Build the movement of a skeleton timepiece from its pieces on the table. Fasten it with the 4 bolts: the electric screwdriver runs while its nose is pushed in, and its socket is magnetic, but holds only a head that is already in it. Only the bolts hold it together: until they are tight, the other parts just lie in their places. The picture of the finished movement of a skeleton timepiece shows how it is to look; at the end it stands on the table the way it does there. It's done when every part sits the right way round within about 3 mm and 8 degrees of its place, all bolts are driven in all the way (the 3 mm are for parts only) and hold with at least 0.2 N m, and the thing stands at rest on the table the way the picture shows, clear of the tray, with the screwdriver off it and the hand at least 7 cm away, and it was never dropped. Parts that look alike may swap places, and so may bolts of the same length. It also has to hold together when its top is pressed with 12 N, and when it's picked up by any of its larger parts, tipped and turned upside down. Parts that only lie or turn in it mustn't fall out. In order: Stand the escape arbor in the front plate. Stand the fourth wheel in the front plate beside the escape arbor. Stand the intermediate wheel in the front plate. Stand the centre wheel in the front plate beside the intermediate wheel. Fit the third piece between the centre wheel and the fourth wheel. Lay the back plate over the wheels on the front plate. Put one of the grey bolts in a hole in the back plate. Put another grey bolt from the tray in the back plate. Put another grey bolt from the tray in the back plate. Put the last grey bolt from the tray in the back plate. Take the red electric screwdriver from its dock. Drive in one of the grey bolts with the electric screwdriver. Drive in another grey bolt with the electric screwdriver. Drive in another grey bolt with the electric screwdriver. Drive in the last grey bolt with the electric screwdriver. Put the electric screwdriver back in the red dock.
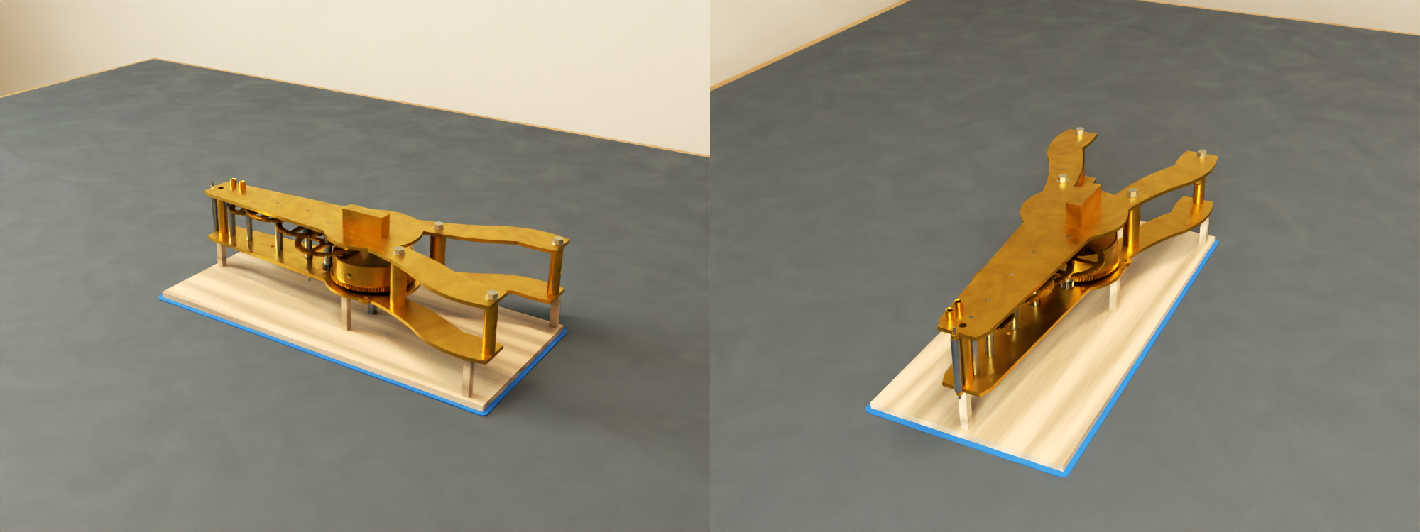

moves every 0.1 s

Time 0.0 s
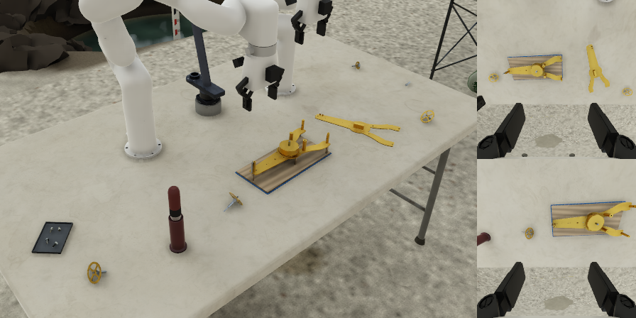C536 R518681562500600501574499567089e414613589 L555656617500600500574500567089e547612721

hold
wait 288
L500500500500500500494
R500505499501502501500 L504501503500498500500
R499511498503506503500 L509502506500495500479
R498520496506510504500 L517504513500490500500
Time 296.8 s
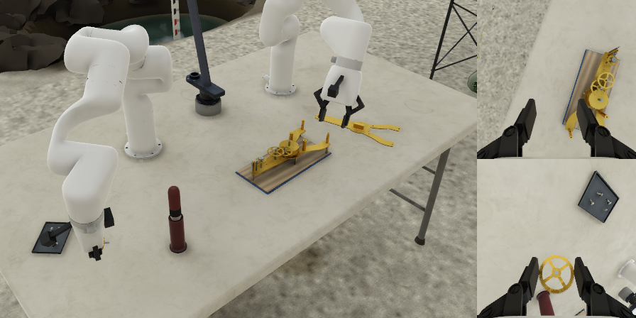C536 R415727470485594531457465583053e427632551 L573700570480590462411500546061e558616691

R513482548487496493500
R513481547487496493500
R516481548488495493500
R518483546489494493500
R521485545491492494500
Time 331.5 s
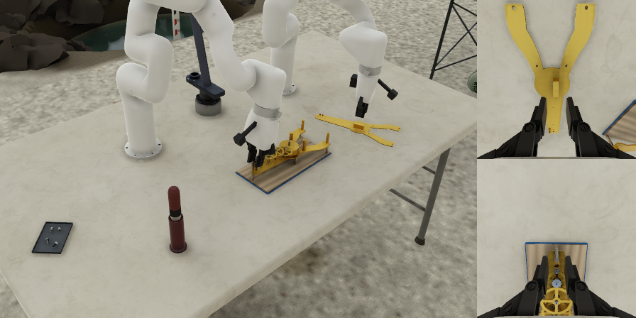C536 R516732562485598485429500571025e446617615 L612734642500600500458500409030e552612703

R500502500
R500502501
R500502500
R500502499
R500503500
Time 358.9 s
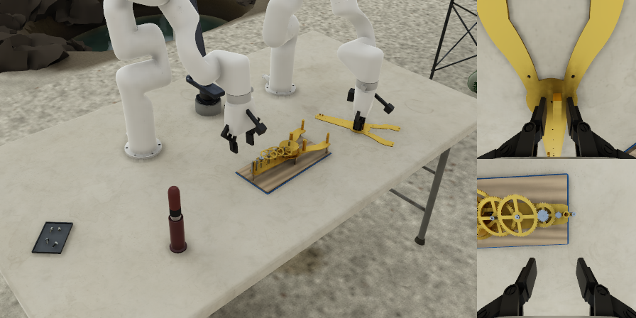C536 R505729578508599491426500433059e420614620 L612748642500600501458501409030e563615698

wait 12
L500500500500500500470
hold
hold
hold
hold
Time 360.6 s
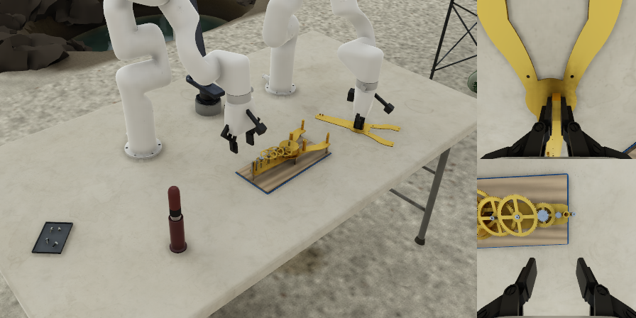C536 R505729578508599491426500433059e420614620 L612748642500600500458501409011e563615698

hold
hold
hold
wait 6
L501499501
L501496501
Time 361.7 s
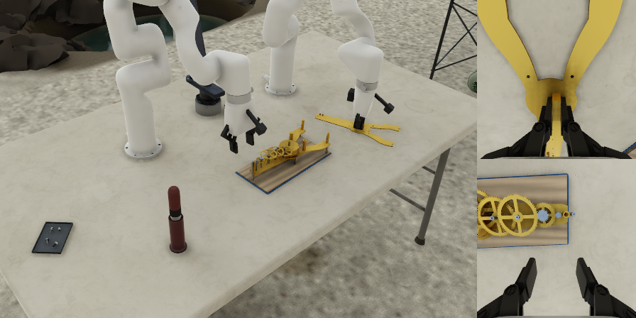C536 R505729578508599491426500433059e420614620 L612748642500600500458501409011e563615698

L501489500
L502479498
L502471497
L501473499
L500479499
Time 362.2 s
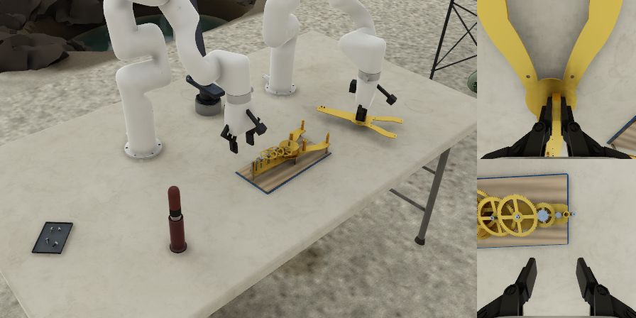C536 R505729578508599491426500433060e420614620 L612738642500600500458500409011e555613702

L500487499
L500491498
hold
hold
hold
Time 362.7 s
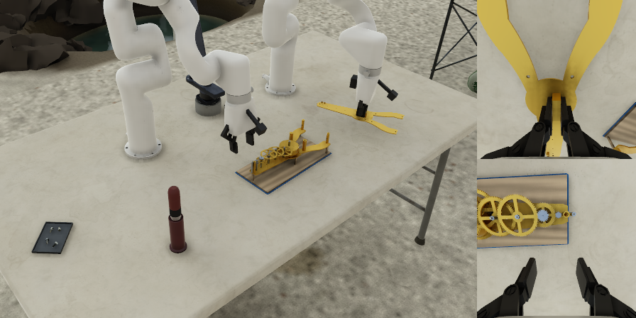C536 R505729578508599491426500433059e420614620 L612735642500600500458500409011e553613703

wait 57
L500498499
L495496497500497500500
L489493493500493500500
L480488486500488500500
L472483480500483500500
